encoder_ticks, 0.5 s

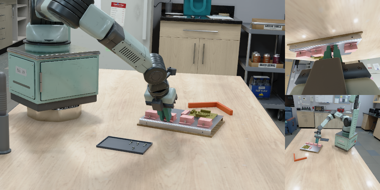R joints 26 81 56 111 124 -29 -61, 357 214 47, -23 52 -82, -90 -43 -2, 11. Camera 1439 -890 502, -71 66 -24, 67 74 4
2341,2966,2684,3312,3455,1716,1355,11

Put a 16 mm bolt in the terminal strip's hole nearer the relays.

2181,2699,2537,3388,3345,1687,1608,11
